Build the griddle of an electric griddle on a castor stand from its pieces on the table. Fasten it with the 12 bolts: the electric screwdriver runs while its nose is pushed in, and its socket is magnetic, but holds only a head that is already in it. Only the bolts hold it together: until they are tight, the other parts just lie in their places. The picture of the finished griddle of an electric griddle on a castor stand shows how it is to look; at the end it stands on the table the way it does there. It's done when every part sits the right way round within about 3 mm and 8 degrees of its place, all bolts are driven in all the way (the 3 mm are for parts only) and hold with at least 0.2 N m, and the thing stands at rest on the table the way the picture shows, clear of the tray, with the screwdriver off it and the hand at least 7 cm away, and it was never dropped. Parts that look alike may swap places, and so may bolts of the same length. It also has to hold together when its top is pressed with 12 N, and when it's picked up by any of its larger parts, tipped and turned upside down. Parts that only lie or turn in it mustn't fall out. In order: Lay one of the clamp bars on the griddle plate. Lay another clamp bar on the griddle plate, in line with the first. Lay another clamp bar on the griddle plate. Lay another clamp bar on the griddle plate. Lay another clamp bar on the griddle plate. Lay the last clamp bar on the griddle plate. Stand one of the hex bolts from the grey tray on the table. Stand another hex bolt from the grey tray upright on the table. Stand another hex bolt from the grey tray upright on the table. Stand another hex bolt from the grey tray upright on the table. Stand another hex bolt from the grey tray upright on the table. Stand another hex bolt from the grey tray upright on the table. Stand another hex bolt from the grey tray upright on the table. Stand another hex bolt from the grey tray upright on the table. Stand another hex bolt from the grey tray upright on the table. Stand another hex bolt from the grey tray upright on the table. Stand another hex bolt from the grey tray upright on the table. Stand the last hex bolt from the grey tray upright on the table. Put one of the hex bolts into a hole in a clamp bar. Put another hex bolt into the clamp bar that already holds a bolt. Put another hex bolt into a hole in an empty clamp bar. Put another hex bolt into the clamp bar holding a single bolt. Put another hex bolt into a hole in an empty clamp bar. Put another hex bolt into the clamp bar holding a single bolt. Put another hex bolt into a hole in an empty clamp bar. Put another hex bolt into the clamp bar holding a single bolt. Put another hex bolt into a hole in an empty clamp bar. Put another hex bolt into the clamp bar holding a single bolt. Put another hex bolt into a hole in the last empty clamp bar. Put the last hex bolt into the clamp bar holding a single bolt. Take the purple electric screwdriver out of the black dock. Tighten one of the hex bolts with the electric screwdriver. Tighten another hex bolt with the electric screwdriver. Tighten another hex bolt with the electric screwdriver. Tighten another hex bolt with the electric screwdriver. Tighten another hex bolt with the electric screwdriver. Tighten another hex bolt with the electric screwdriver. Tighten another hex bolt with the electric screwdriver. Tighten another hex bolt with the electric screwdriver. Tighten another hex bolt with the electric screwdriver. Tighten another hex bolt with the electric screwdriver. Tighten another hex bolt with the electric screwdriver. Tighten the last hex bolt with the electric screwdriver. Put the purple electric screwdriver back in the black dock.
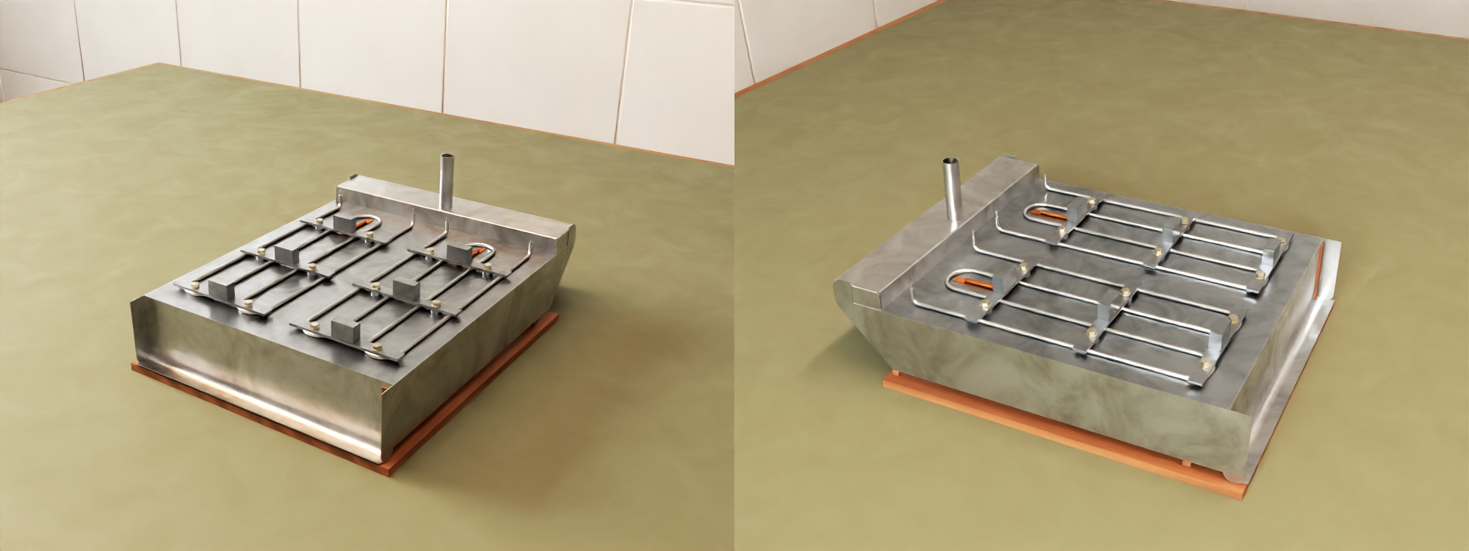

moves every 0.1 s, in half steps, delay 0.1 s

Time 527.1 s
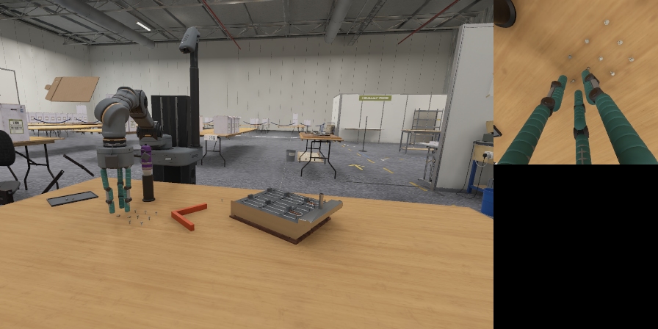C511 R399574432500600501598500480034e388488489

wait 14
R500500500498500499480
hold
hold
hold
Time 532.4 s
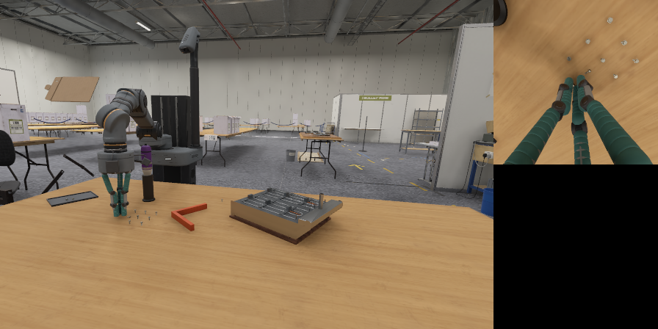C511 R399577432500600498598499480010e388486489

R500478500500500497500
R500486500500500493500
R497492500500500487500
R494496501496500482500
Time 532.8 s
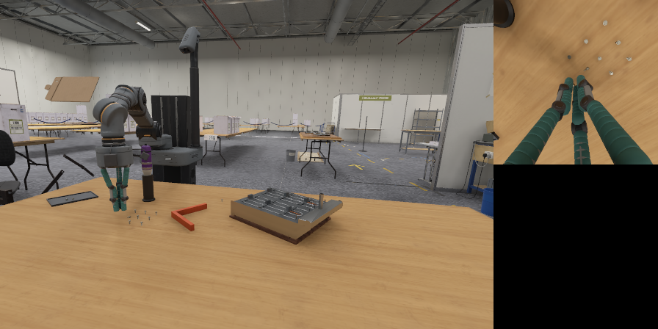C511 R399574432506600498598494481010e385484490

R493500502495500474500
R495500504494498468500
R494502501494498465500
R494502501493500462500
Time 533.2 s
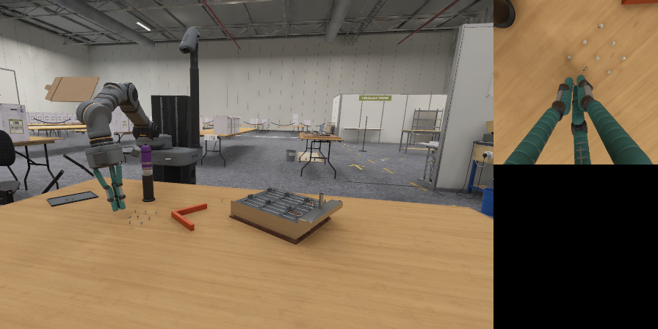C511 R397574433527596493594472482010e374480492

R492502501494500461500
R492500501493500462500
R494502501493500462500
R494502501493500462500
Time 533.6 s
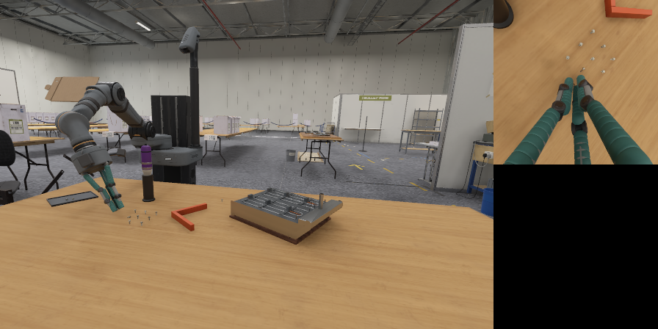C511 R396574433552584489583446484010e361482492

R493502502494500461500
R493502502494498461500
R493502502493498462500
R494502501493500462500
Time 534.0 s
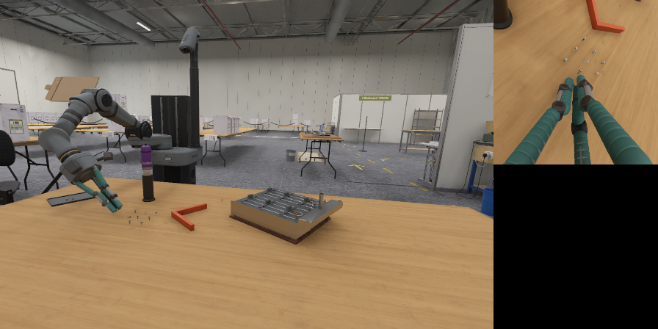C511 R395574433572568486567427487010e351487490

R494502501492500461500
R494504501493500462500
R496504502494500465500
R496504502494500468500
